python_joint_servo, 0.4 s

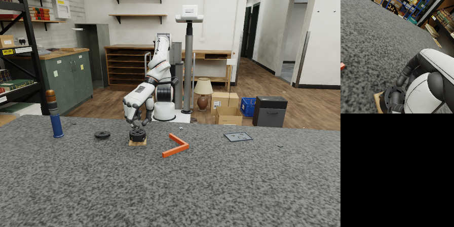R joints -6 5 102 -49 53 44, 669 -18 78, 5 -3 -100, 83 -56 6, 5, tips 24 48 155, 25 86 157, 9 62 103, -14 57 94, -31 56 83. Torso joints 233. Base. Camera 1521 212 487, -92 -11 -36, -12 99 1
arm.servo_j([-0.097, 0.091, 1.772, -0.858, 0.929, 0.772])
arm.gripper.move(0.005)
arm.move_thumb(0.024, 0.048, 0.155)
arm.move_index(0.025, 0.086, 0.157)
arm.move_middle(0.009, 0.062, 0.103)
arm.move_ring(-0.014, 0.057, 0.094)
arm.move_little(-0.031, 0.056, 0.083)
torso.move(0.233)
base.move(0.000, 0.000, 0.000)

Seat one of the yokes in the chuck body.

arm.servo_j([-0.096, 0.091, 1.783, -0.861, 0.918, 0.783])
arm.gripper.move(0.004)
arm.move_middle(0.009, 0.062, 0.105)
arm.move_little(-0.031, 0.056, 0.084)
